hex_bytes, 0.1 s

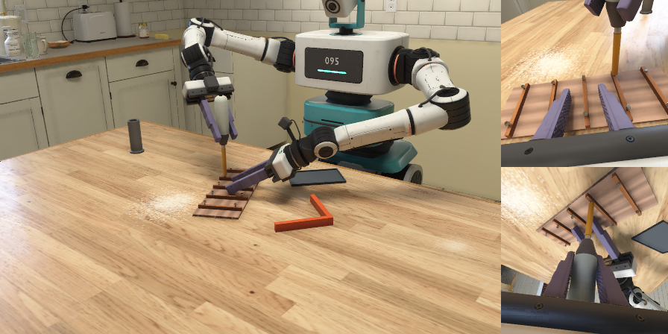R -78 375 1237, 32 70 -64, 89 1 46, 35. L -58 492 1183, -86 47 19, 22 0 97, 48. Base. Camera 1275, -1 35 94, 100 3 0

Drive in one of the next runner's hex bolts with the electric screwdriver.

800800800800800800FFF8008008008008008009FA800800800
